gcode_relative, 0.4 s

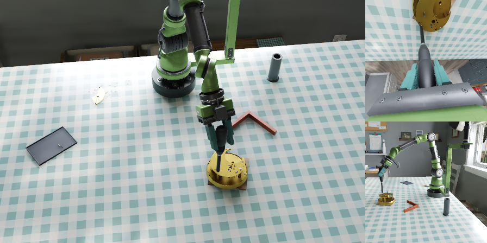R 483 93 984, 55 16 -82, -28 96 0, 39. Camera 1229 -98 1974, -64 7 -76, 11 99 0

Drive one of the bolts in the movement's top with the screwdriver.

G91 G1 X-0.6 Y1.0 Z1.4 A0.0 B0.0 C0.0 S29.1
